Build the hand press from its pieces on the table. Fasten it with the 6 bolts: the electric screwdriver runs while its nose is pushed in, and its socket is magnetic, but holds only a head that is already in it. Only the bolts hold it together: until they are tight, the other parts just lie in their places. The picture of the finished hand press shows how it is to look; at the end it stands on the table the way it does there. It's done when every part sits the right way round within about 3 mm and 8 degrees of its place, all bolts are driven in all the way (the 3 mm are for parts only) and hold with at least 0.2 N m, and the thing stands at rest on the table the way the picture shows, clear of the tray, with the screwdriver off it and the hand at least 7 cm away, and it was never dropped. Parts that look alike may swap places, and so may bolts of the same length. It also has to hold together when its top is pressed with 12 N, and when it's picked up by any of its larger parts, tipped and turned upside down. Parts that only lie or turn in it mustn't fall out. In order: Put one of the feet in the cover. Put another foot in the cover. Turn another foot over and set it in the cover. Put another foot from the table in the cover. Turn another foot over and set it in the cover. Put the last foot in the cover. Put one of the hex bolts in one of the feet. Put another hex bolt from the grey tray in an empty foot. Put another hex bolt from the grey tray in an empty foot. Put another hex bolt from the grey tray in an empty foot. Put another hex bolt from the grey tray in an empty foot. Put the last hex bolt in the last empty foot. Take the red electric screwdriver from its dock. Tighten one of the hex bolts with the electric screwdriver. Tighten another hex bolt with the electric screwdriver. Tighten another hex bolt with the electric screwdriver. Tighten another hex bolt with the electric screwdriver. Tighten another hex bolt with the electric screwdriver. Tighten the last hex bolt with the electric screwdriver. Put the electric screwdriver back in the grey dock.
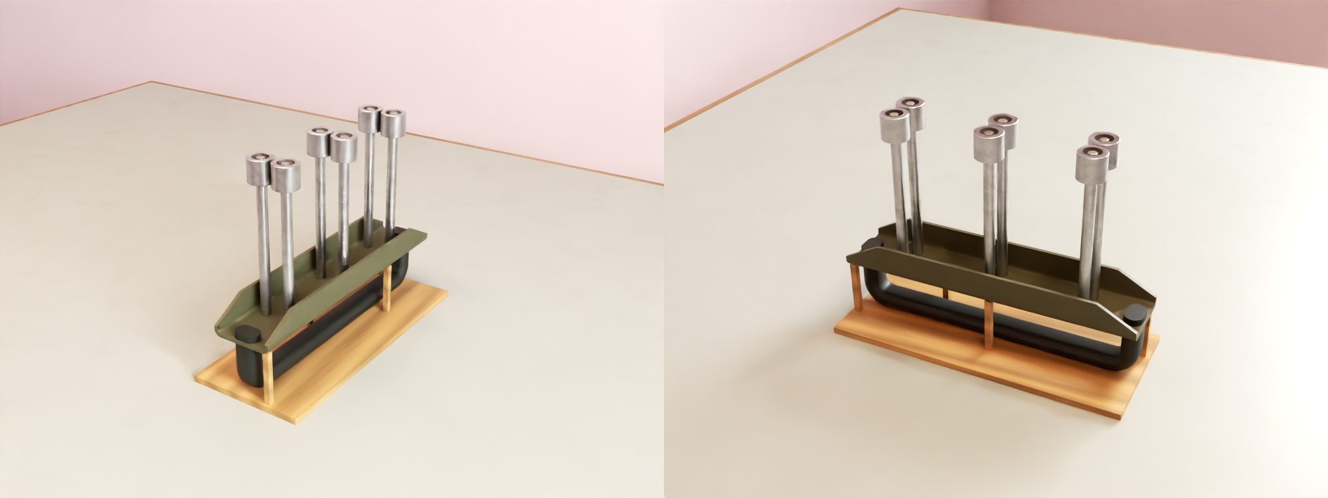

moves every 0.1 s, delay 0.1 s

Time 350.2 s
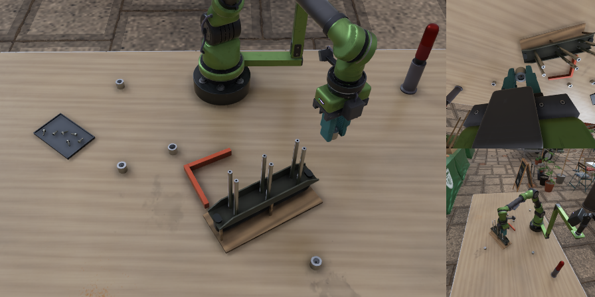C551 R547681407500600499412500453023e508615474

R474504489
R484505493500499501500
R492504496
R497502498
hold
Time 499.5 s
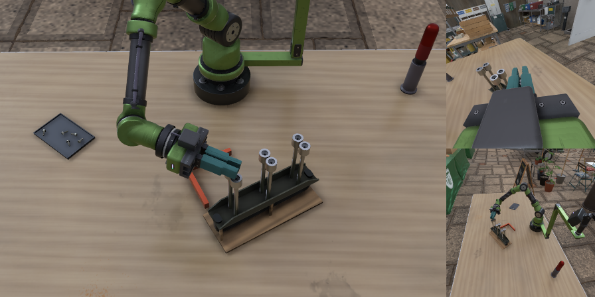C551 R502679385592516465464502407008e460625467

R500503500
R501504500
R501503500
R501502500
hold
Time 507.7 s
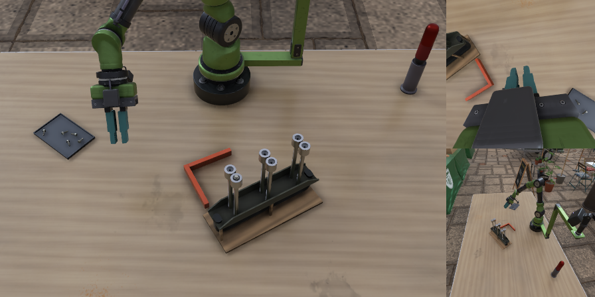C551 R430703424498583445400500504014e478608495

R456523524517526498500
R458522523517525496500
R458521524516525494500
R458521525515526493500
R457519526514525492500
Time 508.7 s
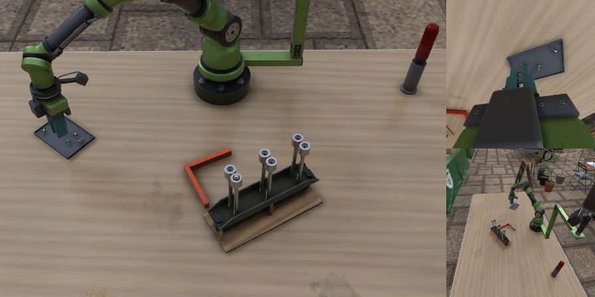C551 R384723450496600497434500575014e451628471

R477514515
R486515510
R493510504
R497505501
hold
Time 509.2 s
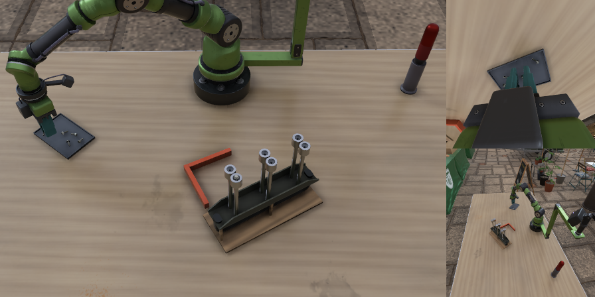C551 R376729455497600498436500577014e444634471

hold
hold
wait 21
R503501502
R507504506
R510507507500499500500
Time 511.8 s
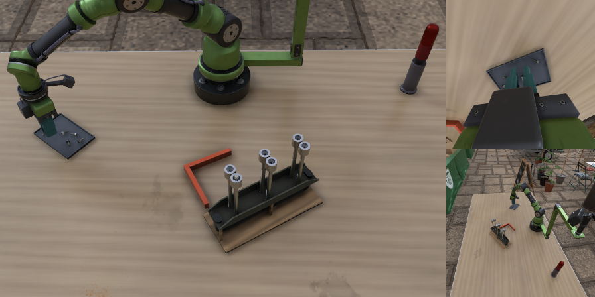C551 R378730456497600498436500577014e445633471

R510510506
R507511505500499500500
R503511503
R501509501500499500500
R501507500500498500500
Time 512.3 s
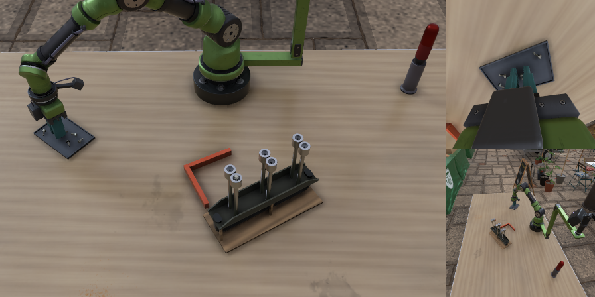C551 R381735458497600497434500575014e445633472

R501505500
R500504500500499500500
hold
R500502500
R500502500500500500486
hold
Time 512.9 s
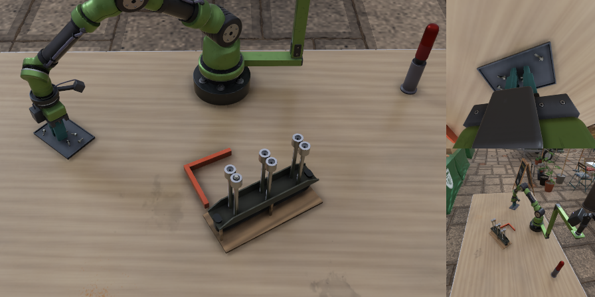C551 R381737458497600497433500574014e444634472

hold
hold
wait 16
R501500500
R502496499
R508487495500499500500
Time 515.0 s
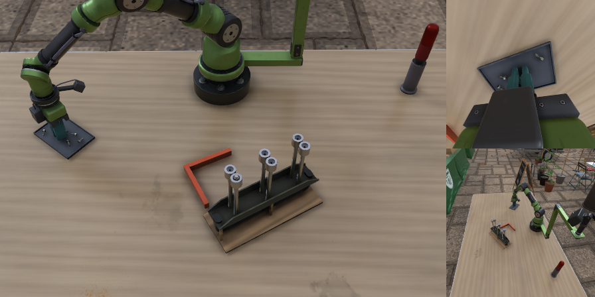C551 R382735458497600497433500574008e445633472

R517477491
R530476485499496502500
R540480480497493503500
R547483476494490505500
R549483474492486506500
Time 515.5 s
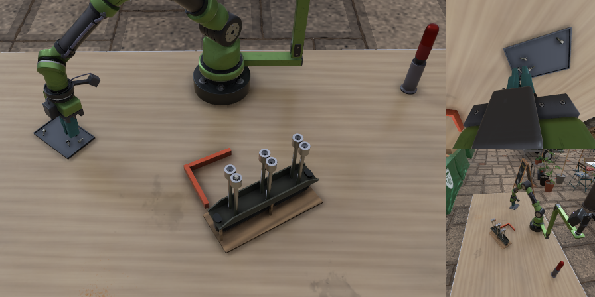C551 R398725449492599492426500567008e460620475

R548483473490483507500
R546482473489481507500
R546480474487479507500
R547479476486479506500
R547477478485479505500
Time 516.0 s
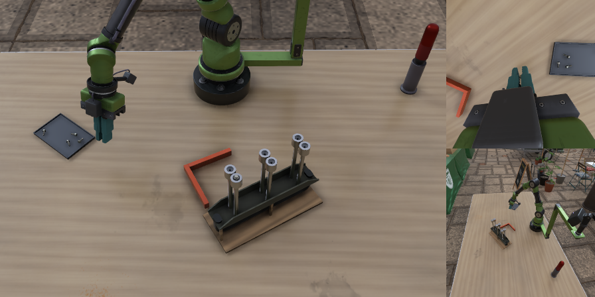C551 R427714434487592463406500533008e477609490

R547476480485478504500
R545475481484478503500
R544475480483477501500
R544473479483477499500
R545470478483476498500
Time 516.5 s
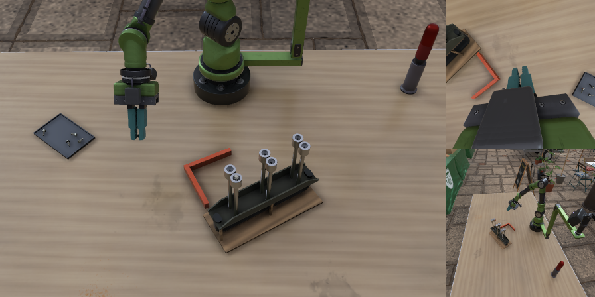C551 R448702425502579438400501497008e488606503

R547469479482476497500
R549470481482476495500
R549470482483475493500
R549468482483475492500
R548468481484475490500
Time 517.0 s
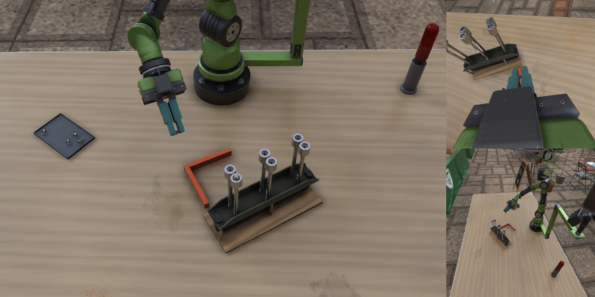C551 R474685415540554426411501454008e490606505

R547470480485475489500
R547475479486475488500
R548479477488476487500
R549485476490479488500
R549492477493484490500
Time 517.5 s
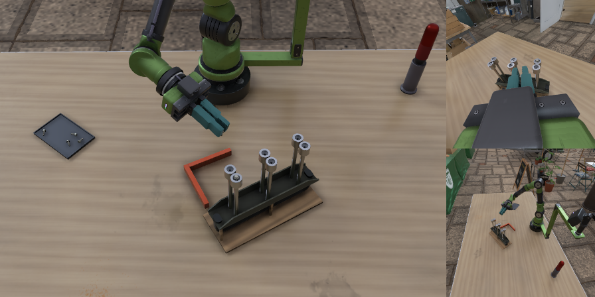C551 R500673404578526443441502420008e482608490

R545500478495489492500
R539506480497493495500
R529512485499496498500
R518516490
R509514494
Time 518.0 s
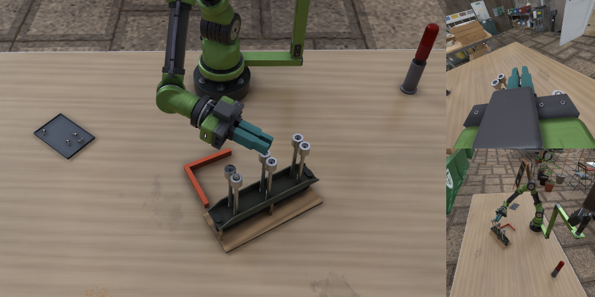C551 R519676395587516453452503412008e479613477

R505508498
R502504499
hold
hold
hold
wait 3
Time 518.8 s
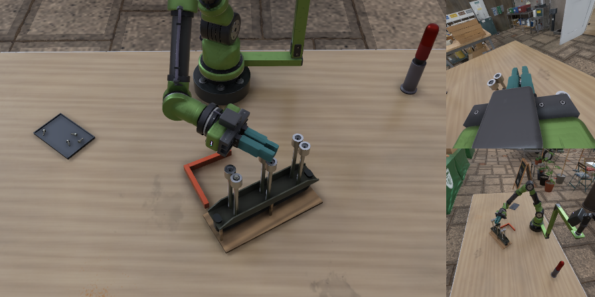C551 R520679394586517452451503413008e479614475

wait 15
R500501500
R500504500
R500505501
R500505501
R500505500
R501504499
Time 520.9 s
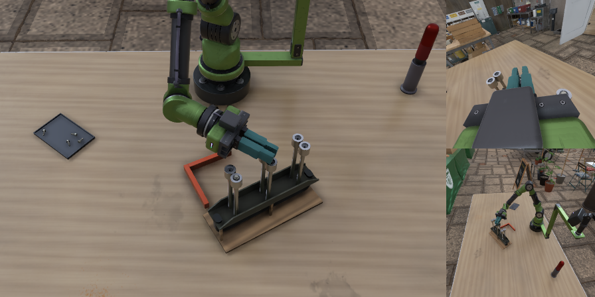C551 R520681394586517452451503413008e478615474

R501502500
hold
R500500501
R499500501
R498501500
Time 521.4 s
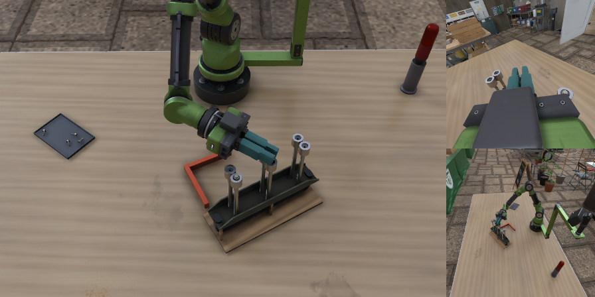C551 R520682394586517452451503413008e478615474

R499501499
R500501499
R500501500
R500501500
R500501500
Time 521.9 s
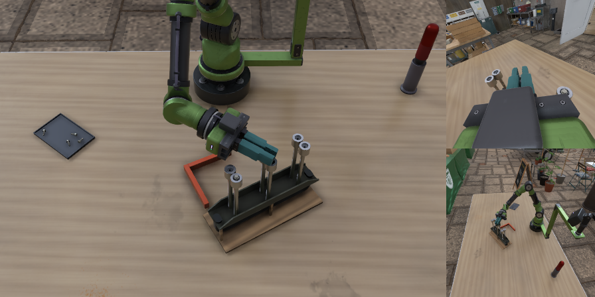C551 R520682394586517452451503413008e478615473

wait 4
R500501500
R500502500500500500515
R500502500500500500506
hold
hold
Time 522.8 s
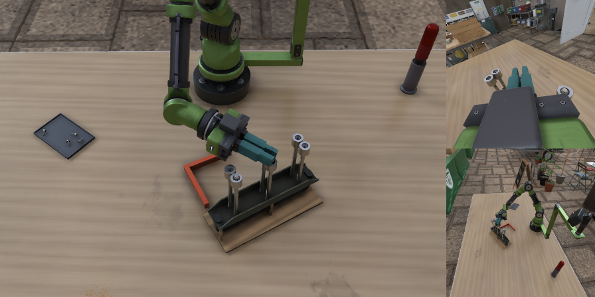C551 R520683394586516452451503413018e478615473

hold
hold
hold
hold
hold
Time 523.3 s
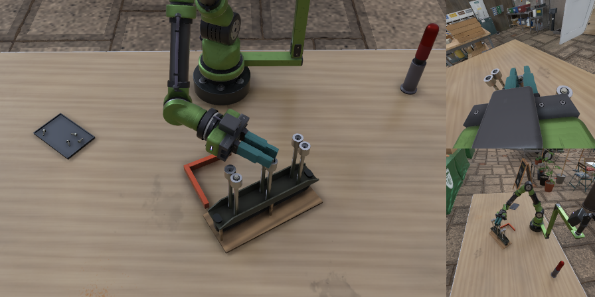C551 R520683394586516452451503413016e478615473

hold
hold
hold
hold
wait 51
R501500501
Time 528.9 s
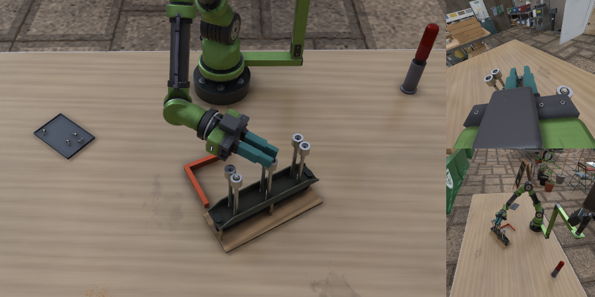C551 R520683394586516452451503413016e478615473

R501499500
R501497500
R500494501
R500493501
R500493499
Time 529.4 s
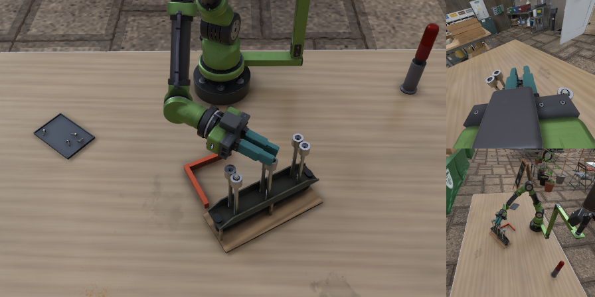C551 R520681395586517453451503413014e478614474

R500494499
R500496500
hold
hold
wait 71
R500498500
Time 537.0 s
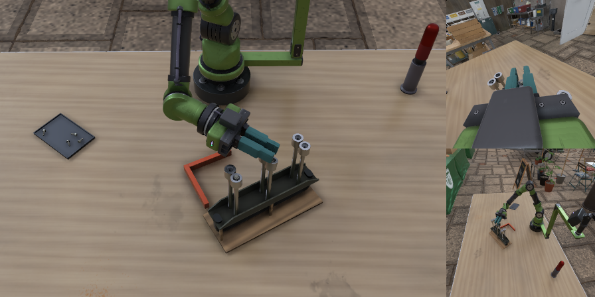C551 R520679394586517452451503413014e479614475

R500496500501500501500
R500496500505501509500
R500498500509502518528
R501500500513503524500
R500502500516504527500
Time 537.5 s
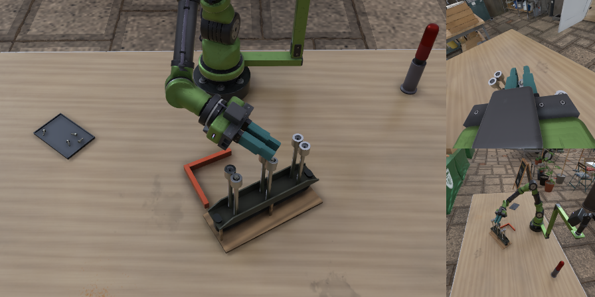C551 R520678394579541454449502414014e485610484

R499503499517504527500
R499502499516504526500
R500502500516504525500
R500503500516503524500
R499504500517503524500
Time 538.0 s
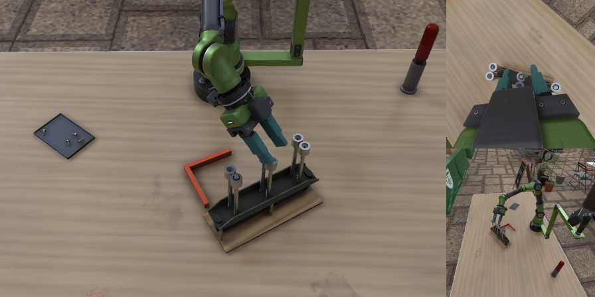C551 R520679394542586471443500418042e491609486

R498503500518504525500
R498502501517504524500
R498502501516503522500
R499502500513502518500
R500502500510502513500
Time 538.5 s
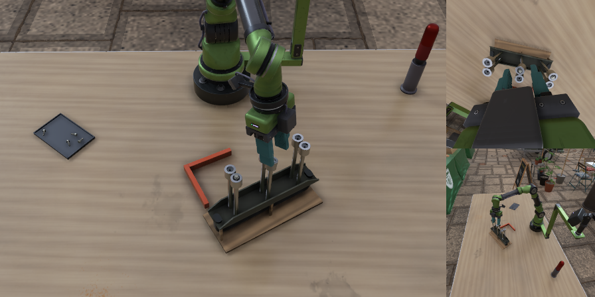C551 R520680394507600494438500421042e498614472

R500502500506501507500
R500503500502500503500
hold
hold
hold
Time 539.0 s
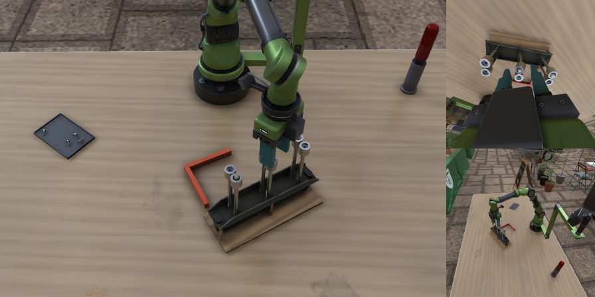C551 R520681394500600499438499422042e500616469

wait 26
R500502500
R501505500500499500500
R502508500500498500500
R501512500500498500500
R501513500500498500500
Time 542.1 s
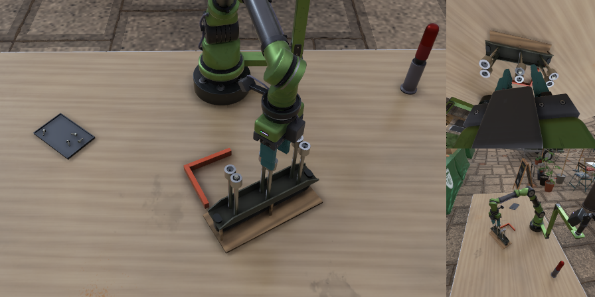C551 R521683394500600499439499421042e500616469

R500512501500498500500
R500511501
R500508500500498500500
R500507500
R499505499500498500500
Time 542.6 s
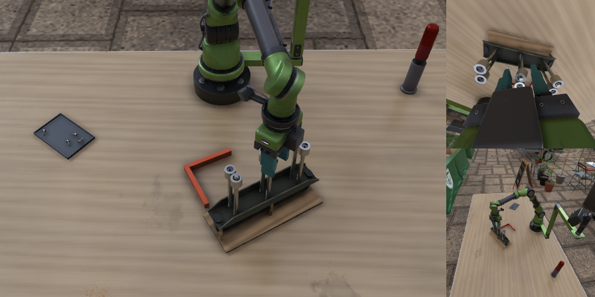C551 R521689394500600499442499419042e500617468

R499504499500498500493
R500503499
R500502500
hold
hold
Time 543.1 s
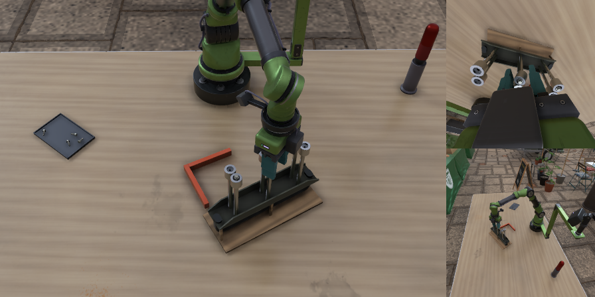C551 R521691394500600499444499417035e500617468

R500500500500500500494
hold
R500500500500500500495
hold
hold
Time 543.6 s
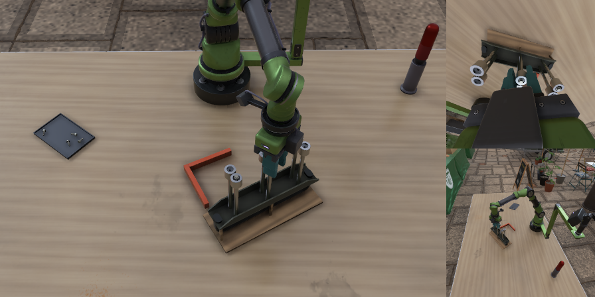C551 R520691394500600499444499417024e500617468

hold
hold
hold
hold
hold
